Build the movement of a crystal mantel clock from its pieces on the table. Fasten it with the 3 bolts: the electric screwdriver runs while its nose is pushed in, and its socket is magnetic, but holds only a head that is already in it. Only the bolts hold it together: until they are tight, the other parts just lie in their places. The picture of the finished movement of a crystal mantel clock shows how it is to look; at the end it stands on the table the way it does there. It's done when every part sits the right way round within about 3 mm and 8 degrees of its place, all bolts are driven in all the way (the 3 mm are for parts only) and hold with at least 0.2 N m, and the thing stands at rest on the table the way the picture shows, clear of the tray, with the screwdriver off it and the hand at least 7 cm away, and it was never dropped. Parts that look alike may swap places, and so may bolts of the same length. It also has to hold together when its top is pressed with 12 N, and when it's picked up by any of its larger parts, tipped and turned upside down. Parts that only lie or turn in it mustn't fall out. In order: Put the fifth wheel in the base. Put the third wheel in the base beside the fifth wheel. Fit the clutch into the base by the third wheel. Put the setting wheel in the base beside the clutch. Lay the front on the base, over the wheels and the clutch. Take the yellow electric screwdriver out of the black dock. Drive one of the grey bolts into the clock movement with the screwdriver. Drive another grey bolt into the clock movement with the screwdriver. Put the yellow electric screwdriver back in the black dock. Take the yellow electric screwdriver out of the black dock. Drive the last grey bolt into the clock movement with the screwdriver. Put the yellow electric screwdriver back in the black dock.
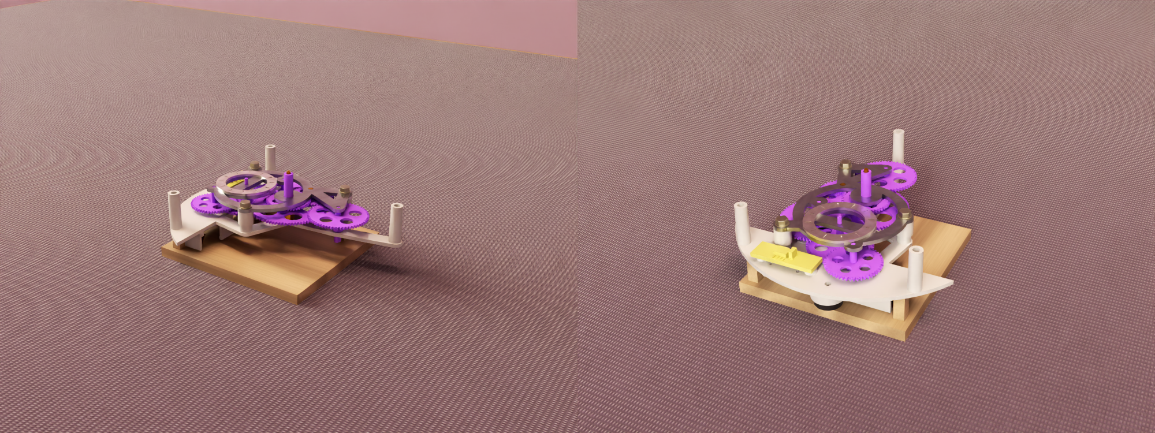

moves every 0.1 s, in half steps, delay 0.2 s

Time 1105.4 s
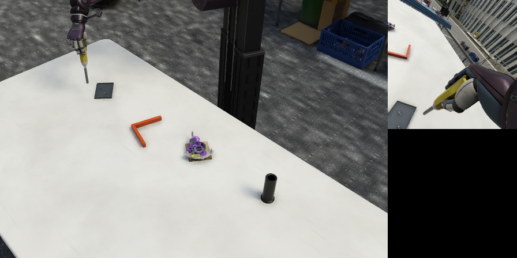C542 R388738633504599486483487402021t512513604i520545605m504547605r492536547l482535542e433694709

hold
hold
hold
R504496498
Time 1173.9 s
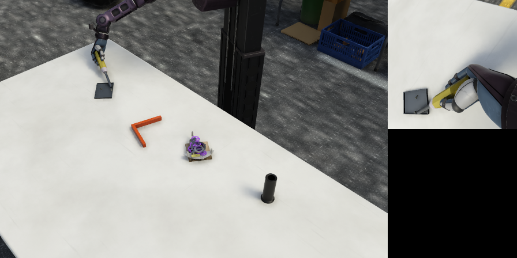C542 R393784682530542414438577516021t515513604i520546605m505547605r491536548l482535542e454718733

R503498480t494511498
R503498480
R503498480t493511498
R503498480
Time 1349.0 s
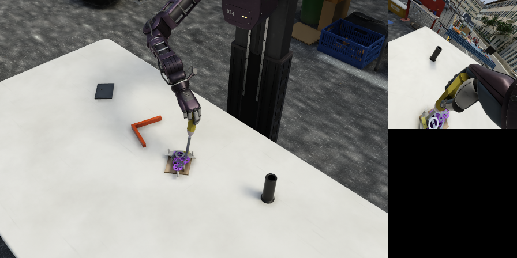C542 R503746531511599494547490412020t513512605i520544606m506547606r492536547l482535542e468706616

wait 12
Ri499496499
hold
hold
hold
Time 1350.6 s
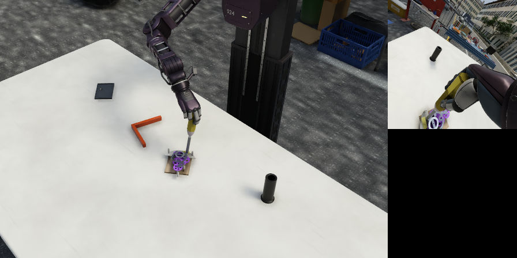C542 R503746531511599494547490412021t513512605i520544606m506547606r492536547l482535542e468706616

hold
hold
hold
Rt499515497
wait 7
Rt499515498
hold
hold
Rm498489495
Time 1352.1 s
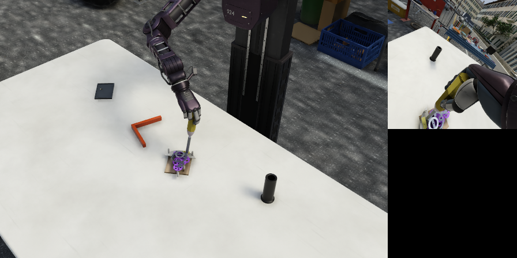C542 R503746531511599494547490412021t513512604i520544606m506547606r492536547l482535542e468706616

hold
Rm499489494
hold
hold
Rm498490495
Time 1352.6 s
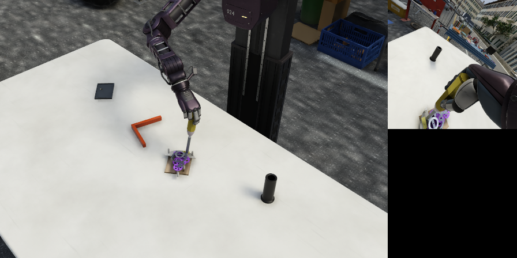C542 R503746531511599494547490412020t513512604i520544606m505547606r492536547l482535542e468706616

hold
R502500501499500497500
R487498502499500490500m499489494
R467498503498500480500m499489494
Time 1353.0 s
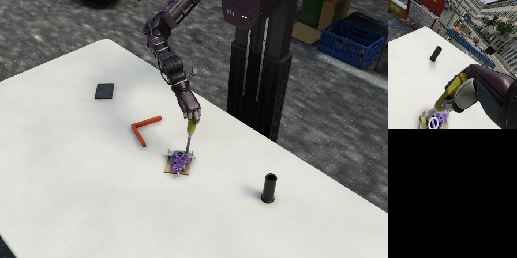C542 R503746531511599494547490412021t513512604i520544606m506547606r492536547l482535542e468706616

R456496503496498472500m499490495
R455496505496498469500
R455500505496500469500
R457502509495500471500
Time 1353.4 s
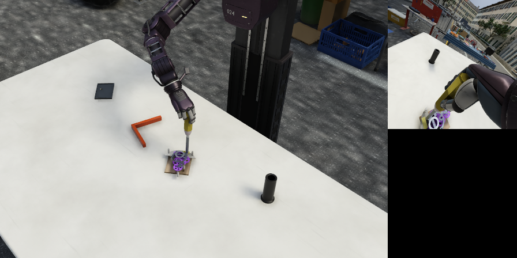C542 R498746532523597493546484413021t513512604i520544606m507547606r492536547l482535542e467707619

R458502511492500471500
R458504511492500471500
R460506511494500472500
R466510509494500475500m498489494
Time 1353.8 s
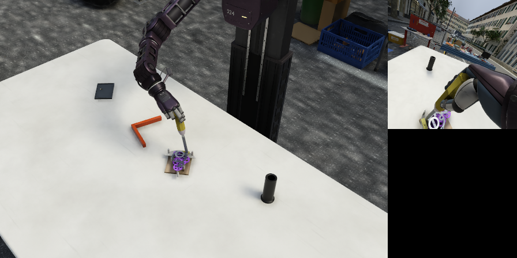C542 R490746533542590490541471414021t513512604i520544606m507547606r492536547l482535542e468710621

R470510507495500478500
R472508506494500480500
R485498505497500486500t500516498
R498490503t501516498
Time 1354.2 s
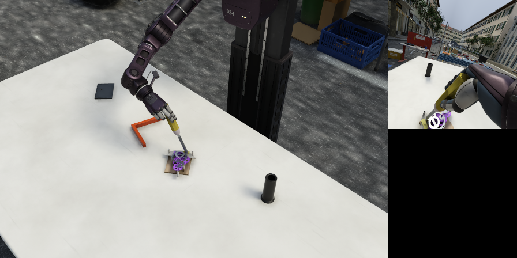C542 R482748535557581486535461415021t513512604i520544606m507547606r492536547l482535542e470711620

R505480503501500503500
R506474501
R506480501
hold
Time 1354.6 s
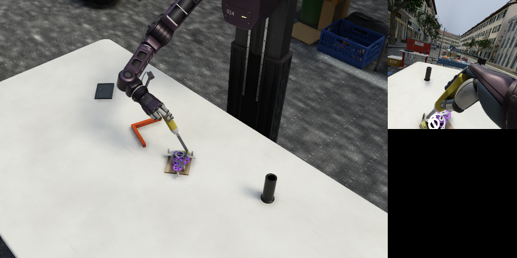C542 R480746535562577485533457416021t513512605i520543606m507547606r492536547l482535542e470711619

R503496499
R503496499
hold
Rt501516498
hold
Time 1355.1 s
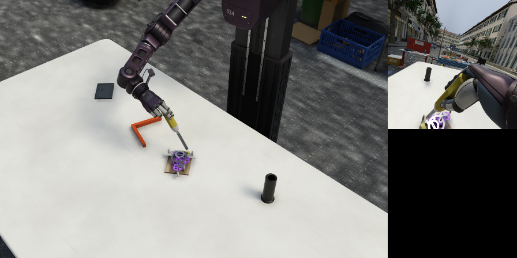C542 R481744535561578485533458416021t513512605i520543606m507547606r492536547l482535542e469711620

Rt502516498i499497499
hold
hold
hold
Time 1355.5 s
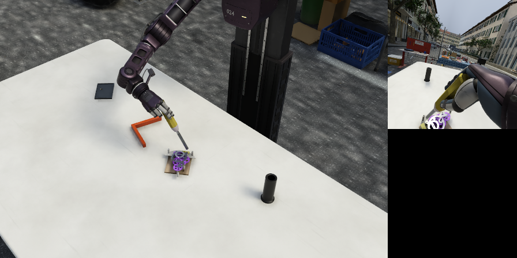C542 R481744535561578485533458416021t513512605i520543606m507547606r492536547l482535542e469711620

Rt500516498
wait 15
Rt499515497
hold
hold
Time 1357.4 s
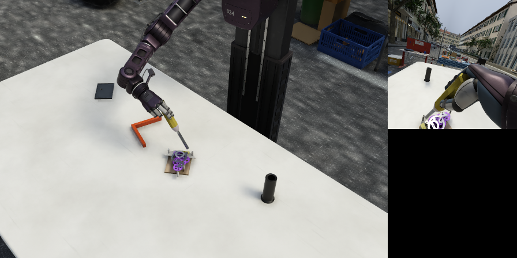C542 R481744535561578485533458416021t514512605i520544606m507547606r492536547l482535542e469711620

hold
Rt501516498
hold
hold
hold
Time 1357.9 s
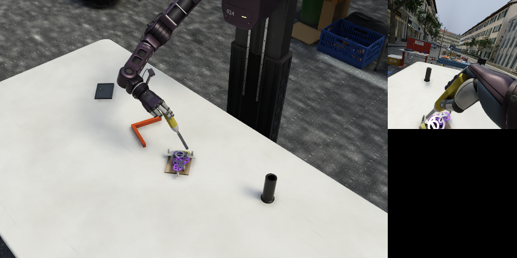C542 R481744535561578485533458416021t513512604i520544606m507547606r492536547l482535542e469711620

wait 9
Rm498489495
hold
hold
hold
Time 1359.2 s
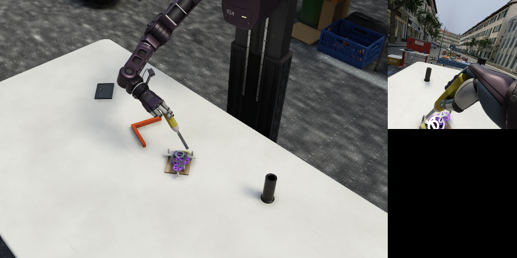C542 R481744535561578485533458416021t514512605i520544606m507547606r492536547l482535542e469711620

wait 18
Ri499496498
hold
Rt501516498
Ri499497499
hold
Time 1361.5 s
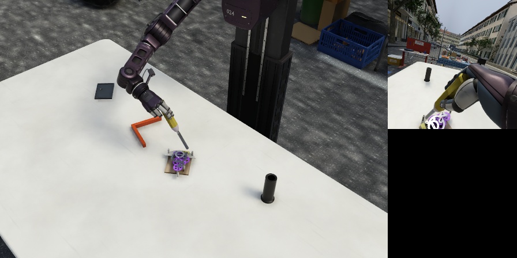C542 R481744535561578485533458416021t514512605i520543606m507546606r492536547l482535542e469711620

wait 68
Rt500515497
hold
hold
hold
hold
hold
hold
hold
hold
hold
hold
hold
hold
hold
hold
hold
hold
hold
hold
hold
hold
hold
hold
hold
hold
hold
hold
hold
hold
hold
hold
hold
hold
hold
hold
hold
hold
hold
hold
hold
hold
hold
Rm497489494
hold
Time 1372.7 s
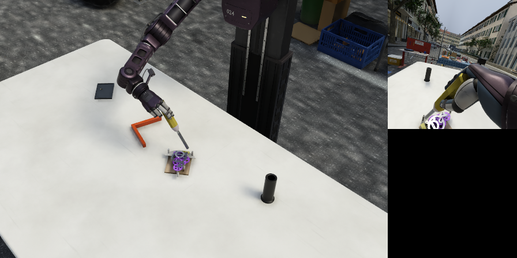C542 R481744535561578485533458416021t514512604i520544606m507546606r492536547l482535542e469711620

R507496500501500503500
R518490497504500512500m499490495
R532482494505500522500t499515498i499496499
R546472491505500529500
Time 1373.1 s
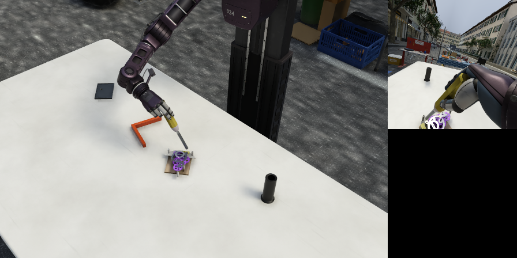C542 R481744535560579485533459415020t514512604i520544606m504546606r492536547l482535542e469711620

R552468488508500533500m501491495e478474505
R555466487508500533500
R553464486508500533500
R552456485507502530500m500490495
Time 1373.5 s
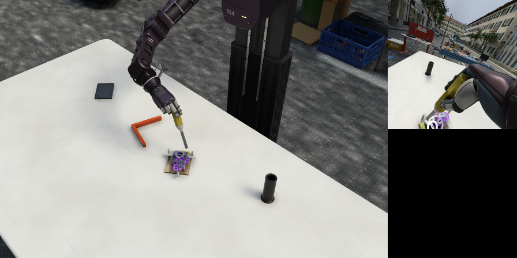C542 R489739533543590490541470414020t514512604i520543606m504546606r492536547l482535542e466708622

R550448480506506525500t499515498
R551446463503514514500
R548452450501520506500
R545456446501522503500m499489494
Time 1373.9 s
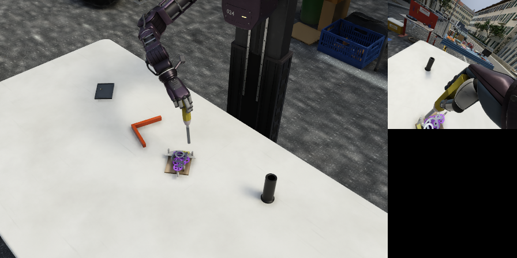C542 R498731530525596493543482411020t513512605i520543606m505546606r492536547l482535542e464701618

R541462450501522503500
R534466457499520502500
R529470464499518502500
R525476471499514502500
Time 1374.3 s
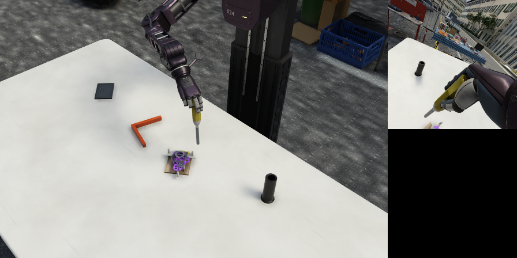C542 R506724519522597490530484406020t513512605i520543606m505546606r492536547l482535542e468696608

R519480477499510502500
R513488487i499497499
hold
hold
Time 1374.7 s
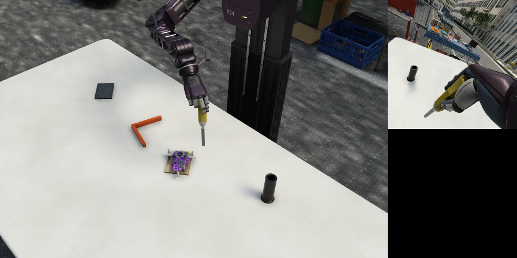C542 R510719514521597488522484404020t513512605i520543606m505546606r492536547l482535542e472693603

hold
hold
R502498501
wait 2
B501502503
B503512514
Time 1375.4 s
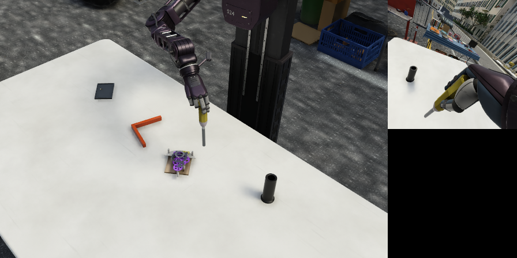C542 R510719513520597488521483404020t513512605i520543606m505546606r492536547l482535542e473693602

B506526532
B509539548
B510546557
B510548560
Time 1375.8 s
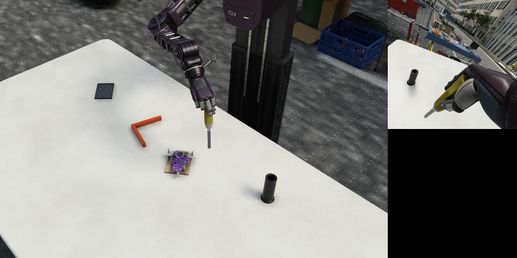C542 R519719508522597488526483405020t513512605i520543606m505546606r492536547l482535542e479693593

B510545557
B508536545
B505522528
B502508511
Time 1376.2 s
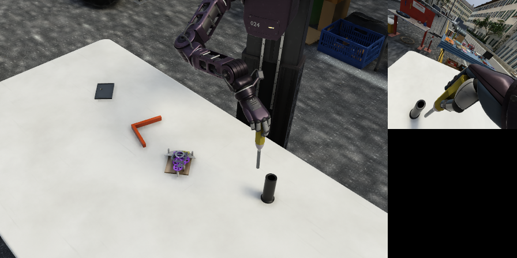C542 R559720485522597493542484411020t513512605i520543606m505546606r492536547l482535542e502693564

hold
hold
hold
hold
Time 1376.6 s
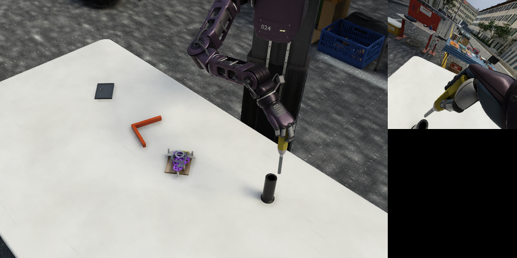C542 R570719481523597494546484413020t513512605i520543606m505546606r492536547l482535542e509693556

hold
hold
hold
hold
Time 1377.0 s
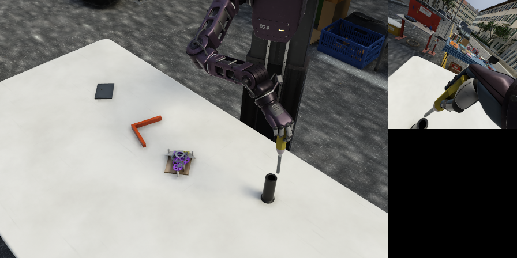C542 R570720481523597494546484413020t513512605i520543606m505546606r492536547l482535542e510693556

hold
hold
hold
hold
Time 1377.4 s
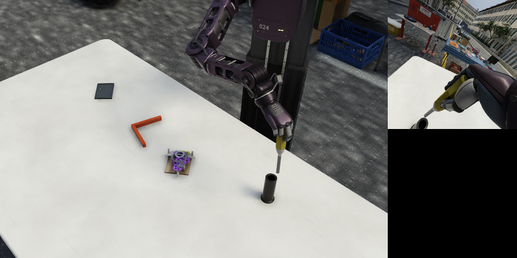C542 R569719481523597494546483413020t513512605i520543606m505546606r492536547l482535542e510693556

hold
hold
hold
hold
hold
hold
hold
hold
hold
hold
hold
hold
hold
hold
hold
hold
hold
hold
Rm499489493
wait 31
R501498503
R499506506500500504500
R495512511500500507500
R494514513500500507500
R494510510500500507500
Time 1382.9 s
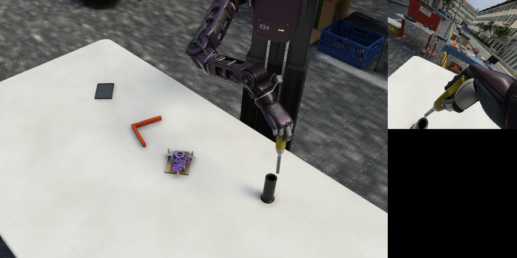C542 R569720481522597494546484413020t513512605i520543606m505546606r492536547l482535542e509693557

hold
hold
R503498502
hold
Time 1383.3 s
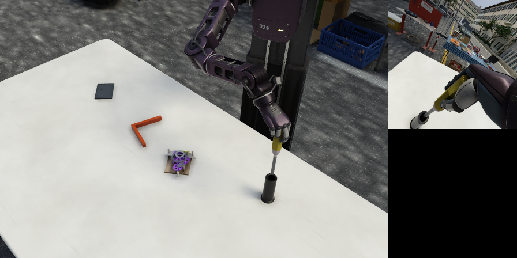C542 R567723483518598494547486413020t513512605i520543606m505546606r492536547l482535542e508694557

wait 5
R502500501
R502504501
R502508501
R503508502
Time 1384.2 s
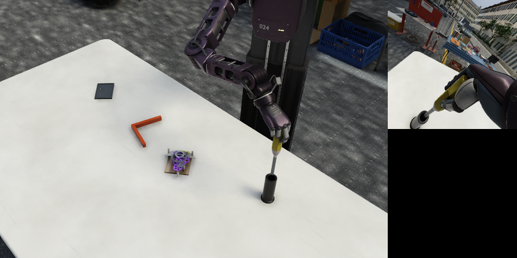C542 R568723483518598494547486413020t513512605i520543606m505546606r492536547l482535542e508694557

R503508502
R503508502t500515498
R502508501
R502508501
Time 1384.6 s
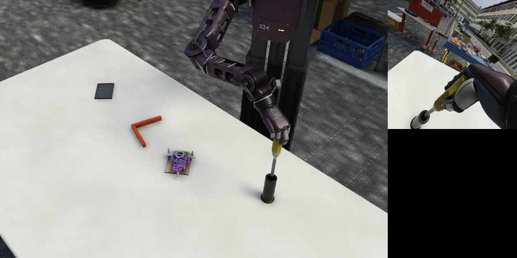C542 R568725483518598494547486413020t513512605i520543606m505546606r492536547l482535542e509695558

R502508501
R502508501
R502508501
R502510501
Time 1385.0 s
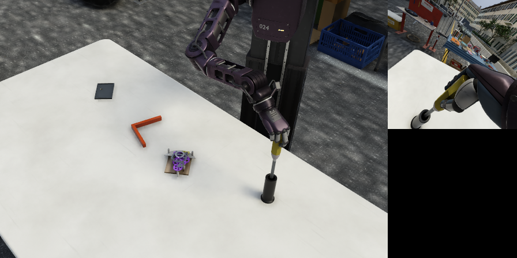C542 R568727483518598494547486413020t513512605i520543606m505546606r492536547l482535542e509696558

R502510501
R502510501
R503506502
R503502502
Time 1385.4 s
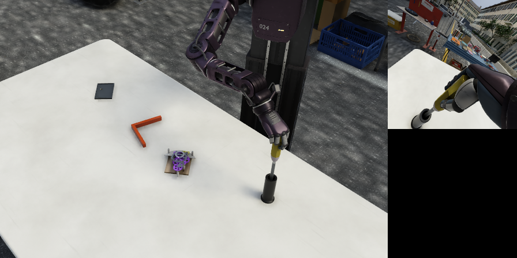C542 R568730483518598494547486413020t513512605i520543606m505546606r492536547l482535542e509697558

hold
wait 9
R502498501
R502510501
R503522502
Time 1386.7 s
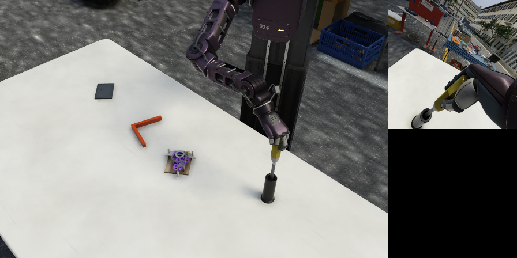C542 R568731483518598494547486413020t513512605i520543606m505546606r492536547l482535542e510698559

R502538504m499489494
R502546504
R502548504
R502546504
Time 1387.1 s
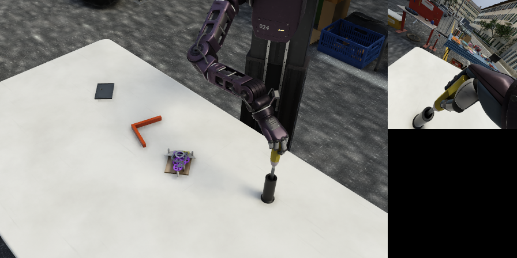C542 R568736483518598494547486413020t513512605i520543606m506546606r492536547l482535542e510700559

R502540504
R502534501
R502526501
R502520501
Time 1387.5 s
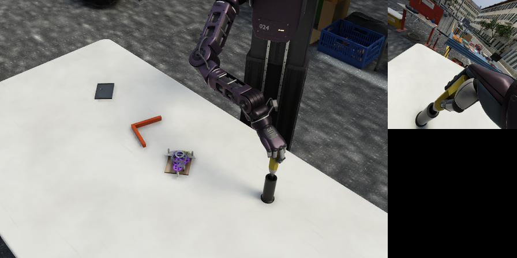C542 R568745483518598494547486413020t513512605i520543606m506546606r492536547l482535542e512704561

R502512504t501515498
hold
hold
R502496501
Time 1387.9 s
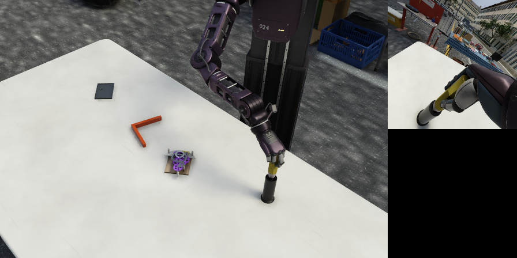C542 R568749483518598494547486413020t513512605i520543606m506546606r492536547l482535542e514706562

Rt499515498
hold
hold
hold
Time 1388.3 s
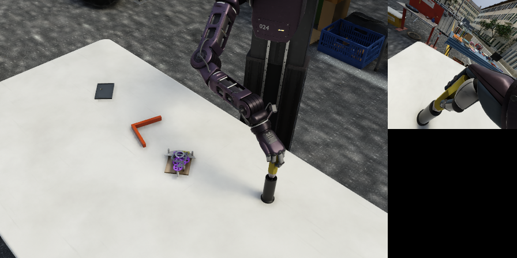C542 R568749483518598494547486413020t514512605i520543606m506546606r492536547l482535542e513706562

hold
R502500501
R502504501
R502508501
R502508501
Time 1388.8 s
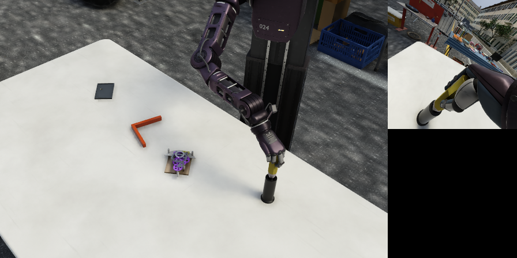C542 R568750483518598494547486413020t513512605i520543606m506546606r492536547l482535542e514706562

R502508501
R502506501
R502506501
R502506501
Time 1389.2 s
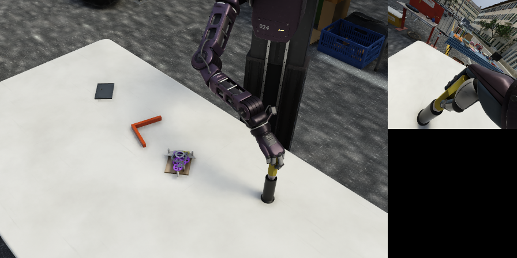C542 R568752483518598494547486413020t513512605i520543606m506546606r492536547l482535542e514707562

R502508501
R501506503
R501504503
R502498501
